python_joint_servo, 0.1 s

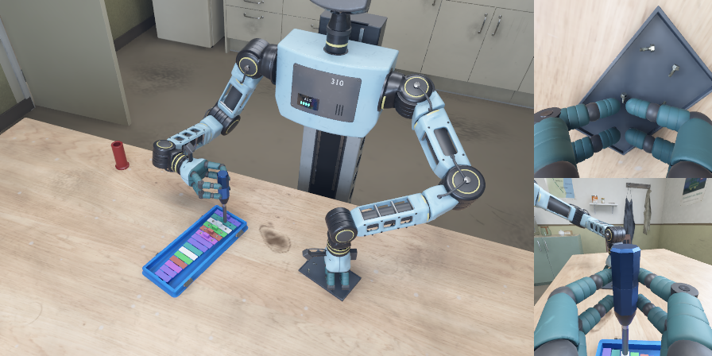R joints -5 25 11 105 112 -84 13, 416 -169 190, 17 99 -4, 99 -17 0, 21, tips 19 -17 128, 19 20 131, -19 21 131, -19 -17 129. L joints 59 45 -84 101 -115 82 -98, 433 186 3, -3 6 -100, -91 -42 0, 4, tips 19 10 109, 19 -10 109, -19 -10 109, -19 10 109. Torso joints 674. Base. Camera 1144 276 987, -68 -29 -67, -42 91 3
right.servo_j([-0.087, 0.428, 0.193, 1.836, 1.955, -1.474, 0.233])
right.gripper.move(0.021)
right.move_thumb(0.019, -0.017, 0.128)
right.move_index(0.019, 0.020, 0.131)
right.move_middle(-0.019, 0.021, 0.131)
right.move_ring(-0.019, -0.017, 0.129)
left.servo_j([1.037, 0.781, -1.471, 1.760, -2.007, 1.439, -1.706])
left.gripper.move(0.004)
left.move_thumb(0.019, 0.010, 0.109)
left.move_index(0.019, -0.010, 0.109)
left.move_middle(-0.019, -0.010, 0.109)
left.move_ring(-0.019, 0.010, 0.109)
torso.move(0.674)
base.move(0.000, 0.000, 0.000)

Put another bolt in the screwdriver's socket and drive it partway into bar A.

right.servo_j([-0.088, 0.428, 0.194, 1.838, 1.955, -1.474, 0.233])
right.gripper.move(0.006)
right.move_thumb(0.019, 0.005, 0.118)
right.move_index(0.019, -0.018, 0.108)
right.move_middle(-0.019, -0.017, 0.108)
right.move_ring(-0.019, 0.017, 0.109)
left.servo_j([1.032, 0.775, -1.485, 1.743, -2.017, 1.419, -1.771])
